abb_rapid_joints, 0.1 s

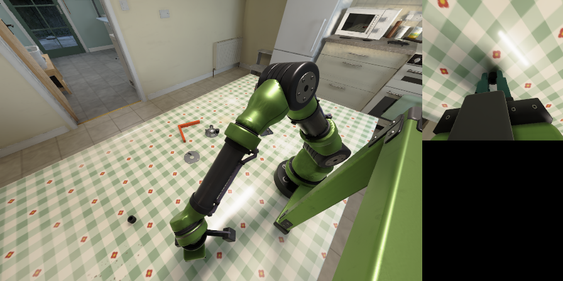R joints -54 41 28 99 -39 54 24, 120 428 19, 0 0 -100, 82 -57 0, 20. Camera 38 445 547, 50 -47 -73, -69 -73 0
MoveAbsJ [-53.6,41.0,27.8,99.1,-39.5,53.5,24.1], vmax, fine, tool0;
g_MoveTo 20.2;

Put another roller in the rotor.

MoveAbsJ [-53.5,40.5,27.9,99.3,-39.3,53.8,24.0], vmax, fine, tool0;
g_MoveTo 0.0;
